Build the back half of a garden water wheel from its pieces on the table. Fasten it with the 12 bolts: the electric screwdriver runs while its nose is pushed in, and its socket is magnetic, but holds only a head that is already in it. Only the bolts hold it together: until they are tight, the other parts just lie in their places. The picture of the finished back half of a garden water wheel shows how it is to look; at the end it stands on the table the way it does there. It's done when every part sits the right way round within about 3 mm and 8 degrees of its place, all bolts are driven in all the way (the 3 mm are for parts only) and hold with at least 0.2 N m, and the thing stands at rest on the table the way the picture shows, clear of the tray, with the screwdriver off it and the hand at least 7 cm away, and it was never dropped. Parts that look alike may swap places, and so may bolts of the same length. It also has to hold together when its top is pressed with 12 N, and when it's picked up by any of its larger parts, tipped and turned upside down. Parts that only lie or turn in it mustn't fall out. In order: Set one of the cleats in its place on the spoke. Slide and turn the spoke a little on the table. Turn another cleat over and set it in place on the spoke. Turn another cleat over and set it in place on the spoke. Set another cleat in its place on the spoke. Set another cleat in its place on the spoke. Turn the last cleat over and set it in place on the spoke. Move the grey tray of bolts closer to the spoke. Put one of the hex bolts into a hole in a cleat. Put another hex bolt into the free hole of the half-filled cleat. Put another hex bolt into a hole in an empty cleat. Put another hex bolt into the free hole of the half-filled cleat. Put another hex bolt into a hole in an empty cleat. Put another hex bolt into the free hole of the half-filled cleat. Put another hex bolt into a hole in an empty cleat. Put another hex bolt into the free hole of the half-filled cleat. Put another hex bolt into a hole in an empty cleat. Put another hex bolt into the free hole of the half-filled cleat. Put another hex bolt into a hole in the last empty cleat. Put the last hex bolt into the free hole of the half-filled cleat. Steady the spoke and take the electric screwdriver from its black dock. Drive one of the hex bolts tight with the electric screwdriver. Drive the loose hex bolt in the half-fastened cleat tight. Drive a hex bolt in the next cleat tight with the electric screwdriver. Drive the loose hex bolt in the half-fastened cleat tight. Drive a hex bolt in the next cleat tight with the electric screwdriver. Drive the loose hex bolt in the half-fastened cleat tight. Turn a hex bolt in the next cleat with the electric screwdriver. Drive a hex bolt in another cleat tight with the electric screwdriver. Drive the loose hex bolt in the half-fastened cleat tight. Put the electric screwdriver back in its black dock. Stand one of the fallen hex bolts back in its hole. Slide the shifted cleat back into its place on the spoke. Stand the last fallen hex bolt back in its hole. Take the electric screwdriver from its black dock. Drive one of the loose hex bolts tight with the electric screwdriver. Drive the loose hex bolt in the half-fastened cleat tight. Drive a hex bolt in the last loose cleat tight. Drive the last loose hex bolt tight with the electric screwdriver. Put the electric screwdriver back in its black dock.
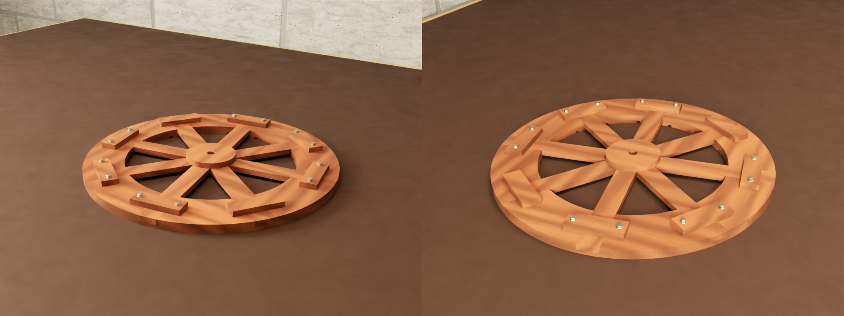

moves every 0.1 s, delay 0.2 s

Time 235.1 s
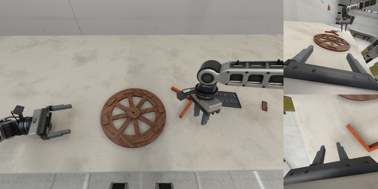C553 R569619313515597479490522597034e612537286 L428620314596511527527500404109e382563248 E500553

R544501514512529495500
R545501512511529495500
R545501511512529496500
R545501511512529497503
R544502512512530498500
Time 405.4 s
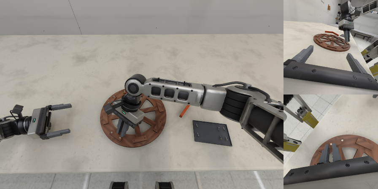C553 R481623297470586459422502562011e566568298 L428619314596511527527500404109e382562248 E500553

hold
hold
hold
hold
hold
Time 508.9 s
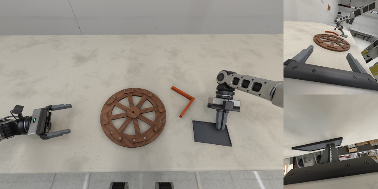C553 R585630307488565425599504488006e603556287 L428619314596511527527500404109e382562248 E500553

R472488518513493512500e507489500
R465490522516492514500
R461491524518490514500
R460491524519489514500
R458491524519489513500
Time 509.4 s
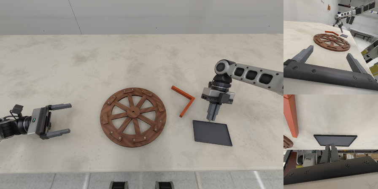C553 R565625312481580443596528506006e602553282 L424620309596511526526500404109e377563244 E500553

R457491524519489513500
R457494525519489512500
R457498525520489511500e489500508
R458501526520488509500
R459502526521488508500
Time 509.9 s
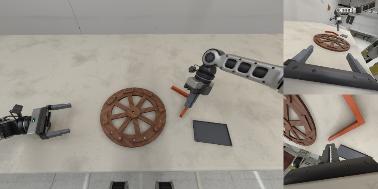C553 R542621325470591469583540539006e598553285 L424620309596511526526500404109e378563244 E500553

R459503526521488508500
R460504526521487507500
R460506525521488506500
R460507525522488505500
R464508523521489504500
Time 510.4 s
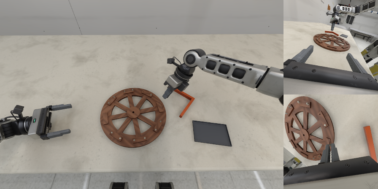C553 R525622344463593495566530569006e592556295 L428620314596511527527500404109e382562248 E500553

R469509520519490503500e483506506
R475510516516492502500
R482509512512494501500
R489508506508496501500
R495505502504498500500
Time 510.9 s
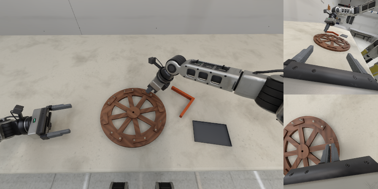C553 R506627355456587520549505587006e583560298 L428619314596511527527500404109e382562248 E500553

R499503500
R500501500
R500500500500500500500
hold
R500500500
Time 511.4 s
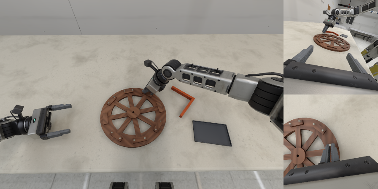C553 R505628356455587522547501588006e582561298 L428619314596511527527500404109e382562248 E500553

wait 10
R500500500502500500500
R500501501503500499500
R500501501503500498500
R500501501504500498500
R500501501504500498500
R500502501503499499500
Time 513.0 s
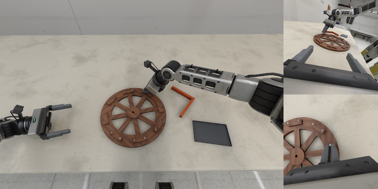C553 R505628356457586526547497588006e583561297 L428619314596511527527500404109e382562248 E500553

R500502501501498500500
R501502500500498500500
R501501500500497499500
R501501500500497499500
R500501500500497500500
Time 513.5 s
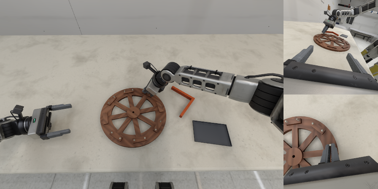C553 R505629356457586528544493590006e583561297 L428619314596511527527500404109e382562248 E500553

R500500501500497500500
R500500500500497500500
R500499500500497500500
R500499500500497500500
R501499500500497500500
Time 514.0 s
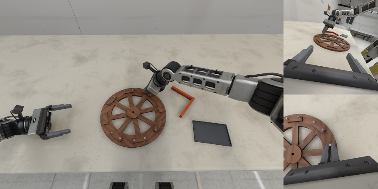C553 R505629356456586525539493592006e582561298 L428619314596511527527500404109e382562248 E500553

R500500501500497500500
R500501501500497500500
R500501501500497500500
R500501501500497500500
R500501500
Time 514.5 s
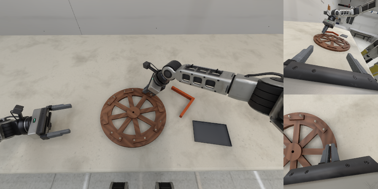C553 R505629357454586523533493594006e582561298 L428619314596511527527500404109e382562248 E500553

R500501500
R500501500
hold
hold
hold
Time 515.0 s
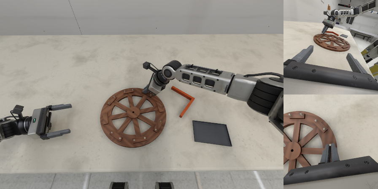C553 R505630357454586522531493595006e582561298 L428619314596511527527500404109e382562248 E500553

hold
hold
R500500500500500500514
R500500500500500500505
hold
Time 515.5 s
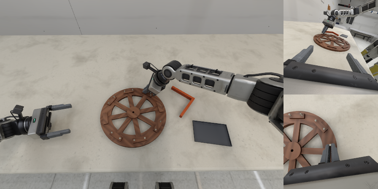C553 R505630357454586522531493595020e582561298 L428619314596511527527500404109e382562248 E500553

hold
hold
R501499500
R501497500
R501495500
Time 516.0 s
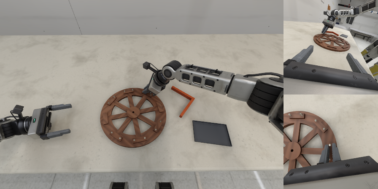C553 R506629357454586522531493595011e582561298 L428619314596511527527500404109e382562248 E500553

R501493499
R502490498
R502488498
R502490499
R501493499
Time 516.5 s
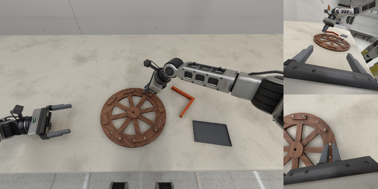C553 R506625356454586522532493595011e584559298 L428619314596511527527500404109e382562248 E500553

hold
R500499500
hold
hold
hold
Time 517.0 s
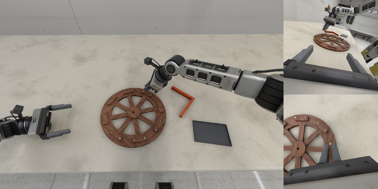C553 R507623356454586522531493595011e585558298 L428619314596511527527500404109e382562248 E500553

hold
hold
hold
hold
hold
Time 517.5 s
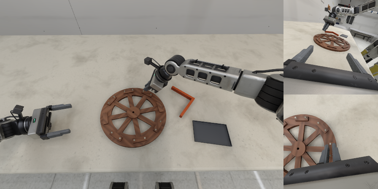C553 R507623356454586522531493595011e585558298 L428619314596511527527500404109e382562248 E500553

hold
hold
hold
hold
hold
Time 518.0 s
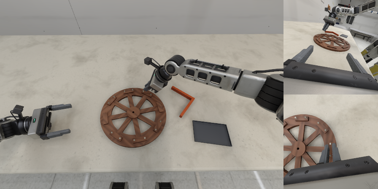C553 R507623356454586522531493595011e585558298 L428619314596511527527500404109e382562248 E500553

hold
hold
hold
hold
hold
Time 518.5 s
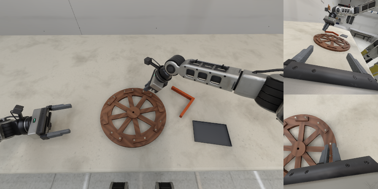C553 R507623356454586522531493595011e585558298 L428619314596511527527500404109e382562248 E500553

hold
hold
hold
hold
hold
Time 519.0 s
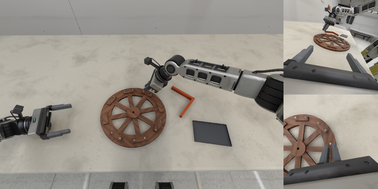C553 R507623356454586522531493595011e585558298 L428619314596511527527500404109e382562248 E500553

hold
hold
hold
hold
hold
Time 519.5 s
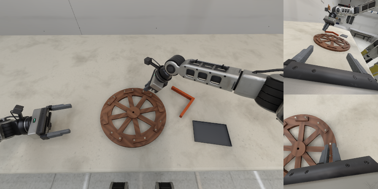C553 R507623356454586522531493595011e585558298 L428619314596511527527500404109e382562248 E500553

hold
hold
hold
hold
hold
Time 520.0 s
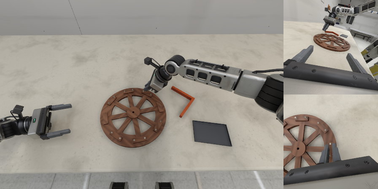C553 R507623356454586522531493595011e585558298 L428619314596511527527500404109e382562248 E500553

hold
hold
hold
hold
hold
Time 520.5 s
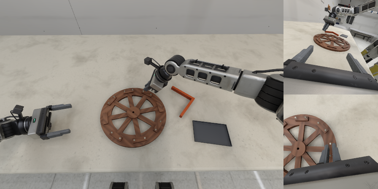C553 R507623356454586522531493595011e585558298 L428619314596511527527500404109e382562248 E500553

hold
hold
hold
hold
hold
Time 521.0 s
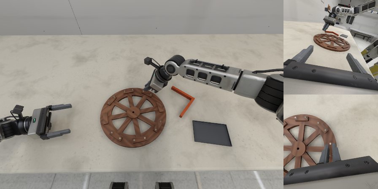C553 R507623356454586522531493595011e585558298 L428619314596511527527500404109e382562248 E500553

hold
hold
hold
hold
hold
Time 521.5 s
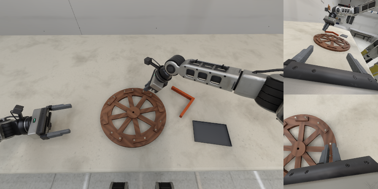C553 R507623356454586522531493595011e585558298 L428619314596511527527500404109e382562248 E500553

hold
hold
hold
hold
hold
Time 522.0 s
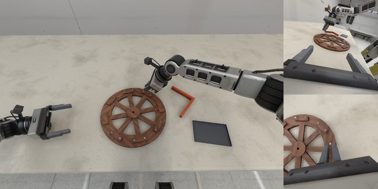C553 R507623356454586522531493595011e585558298 L428619314596511527527500404109e382562248 E500553

hold
hold
hold
hold
hold
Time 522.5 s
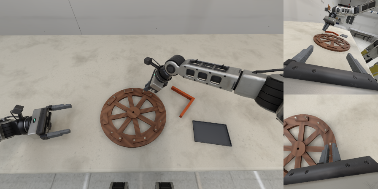C553 R507623356454586522531493595011e585558298 L428619314596511527527500404109e382562248 E500553

hold
hold
hold
hold
hold
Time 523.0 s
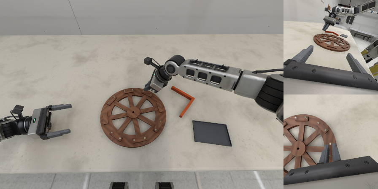C553 R507623356454586522531493595011e585558298 L428619314596511527527500404109e382562248 E500553

hold
hold
hold
hold
hold
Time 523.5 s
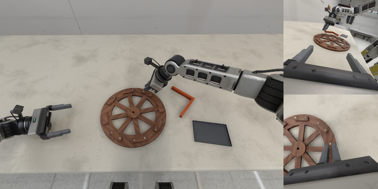C553 R507623356454586522531493595011e585558298 L428619314596511527527500404109e382562248 E500553

hold
hold
hold
hold
hold
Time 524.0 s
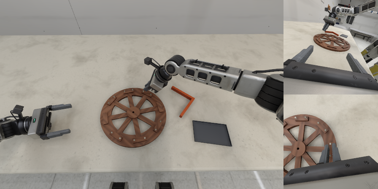C553 R507623356454586522531493595011e585558298 L428619314596511527527500404109e382562248 E500553

hold
hold
hold
hold
hold
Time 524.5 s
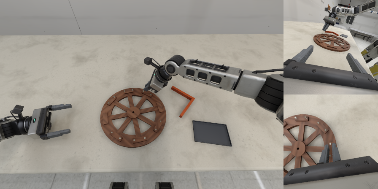C553 R507623356454586522531493595011e585558298 L428619314596511527527500404109e382562248 E500553

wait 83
R500499500500499500500
R500497499500498500503
R503496494499496501500
R506496486498492502493
R509498477497486504500
R512500469497480506486
R514506465497478508500e519505486
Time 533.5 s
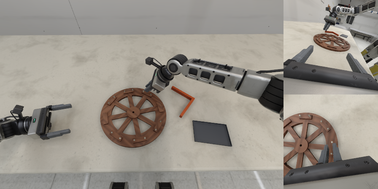C553 R509621350449585513519496598014e590558296 L428619314596511527527500404109e382562248 E500553

R515510466497477509500
R513513472497480509500
R508512479498485508500
R504510486499490505500
R502507494500495502500
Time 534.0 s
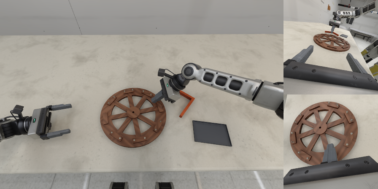C553 R516626334436576488482501598000e596563288 L428619314596511527527500404109e382562248 E500553

R500504499500498501500
hold
hold
hold
hold
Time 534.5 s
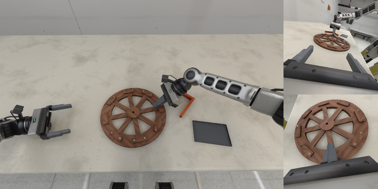C553 R516628332435574484477500597000e596565288 L428619314596511527527500404109e382562248 E500553

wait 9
R500501500
R499503500
R499505499
R500507499
R501507499
R500505499
R500505499
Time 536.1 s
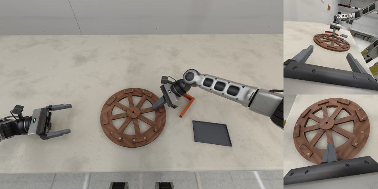C553 R516631332435574484477500597000e595566287 L428619314596511527527500404109e382562248 E500553

R500506499
R500508498
hold
hold
hold
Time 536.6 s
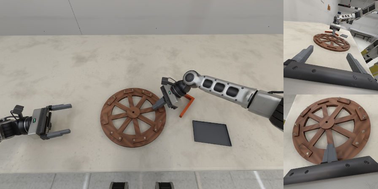C553 R516631332434574485477500597000e595566288 L428620314596511527527500404109e382562249 E500553

hold
hold
hold
hold
hold
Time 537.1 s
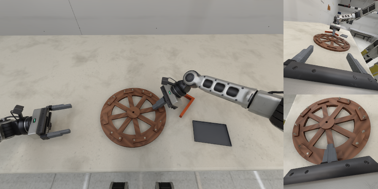C553 R516631332434574485477500597000e595566287 L428619314596511527527500404109e382562249 E500553

hold
hold
hold
hold
hold
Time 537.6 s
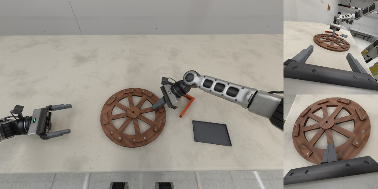C553 R516631332434574485477500597000e595566287 L428619314596511527527500404109e382562249 E500553

hold
hold
hold
hold
hold
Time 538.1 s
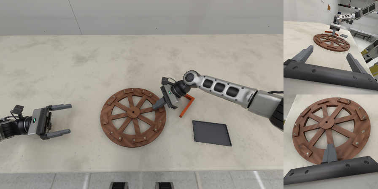C553 R516631332434574485477500597000e595566287 L428619314596511527527500404109e382562249 E500553

hold
hold
hold
hold
hold
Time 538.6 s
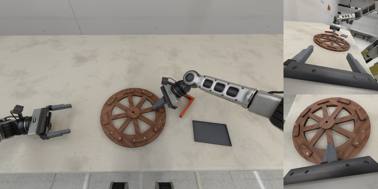C553 R516631332434574485477500597000e595566287 L428619314596511527527500404109e382562249 E500553

hold
hold
hold
hold
hold
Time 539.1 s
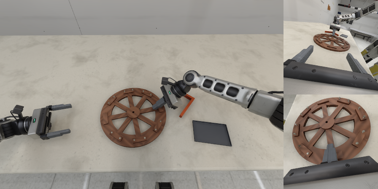C553 R516631332434574485477500597000e595566287 L428619314596511527527500404109e382562249 E500553

hold
hold
hold
hold
hold
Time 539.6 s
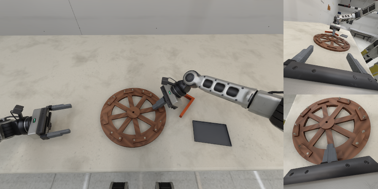C553 R516631332434574485477500597000e595566287 L428619314596511527527500404109e382562249 E500553

hold
hold
hold
hold
hold
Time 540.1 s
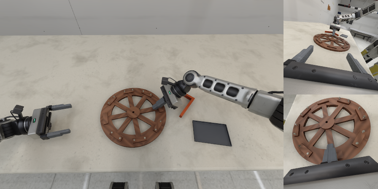C553 R516631332434574485477500597000e595566287 L428619314596511527527500404109e382562249 E500553

hold
hold
hold
hold
hold
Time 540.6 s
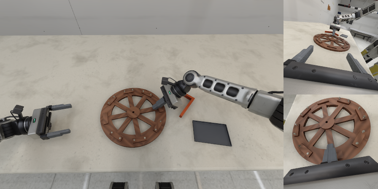C553 R516631332434574485477500597000e595566287 L428619314596511527527500404109e382562249 E500553

hold
hold
hold
hold
hold
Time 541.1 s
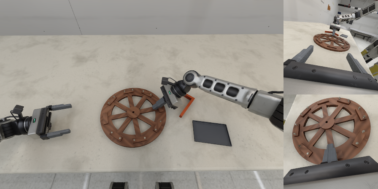C553 R516631332434574485477500597000e595566287 L428619314596511527527500404109e382562249 E500553

L500499501
L500497501
L498493500501500502500
L496487499501500505500
L490480498501501508497
